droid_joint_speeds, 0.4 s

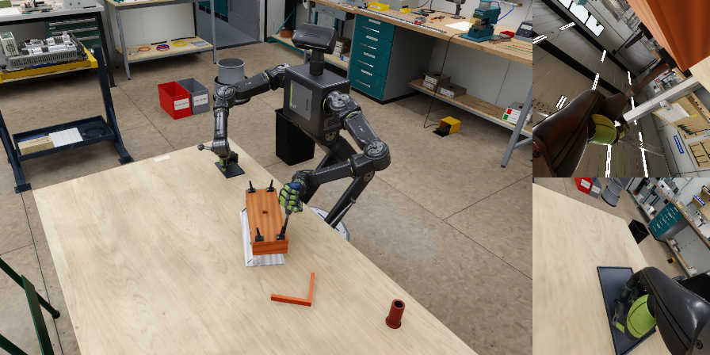R joints 81 9 -110 69 99 -105 -165, 432 -113 2, -3 -2 -100, -71 -71 3, 1, tips 18 35 106, 19 59 108, 6 44 74, -10 40 66, -21 39 59. L joints 61 75 -86 105 -34 -81 26, 510 556 248, 19 96 19, -96 22 -18, 0, tips 16 -43 124, 17 -52 123, 6 -42 77, -10 -38 74, -22 -36 71. Torso joints 368. Base. Camera 1194 1399 1103, -45 -69 -56, -84 54 2

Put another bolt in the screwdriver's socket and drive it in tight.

[0.00, 0.00, 0.00, 0.00, 0.00, 0.00, 0.00, 0.99, 0.000, 0.000, 0.000, 0.000, 0.000, 0.000, 0.000, 0.000, 0.000, 0.000, 0.000, 0.000, 0.000, 0.000, 0.000, -0.01, 0.01, 0.00, 0.04, -0.02, -0.05, 0.00, 1.00, 0.000, 0.000, 0.000, 0.000, 0.000, 0.000, 0.000, 0.000, 0.000, 0.000, 0.000, 0.000, 0.000, 0.000, 0.000, 0.000, 0.000, 0.000, 0.000]
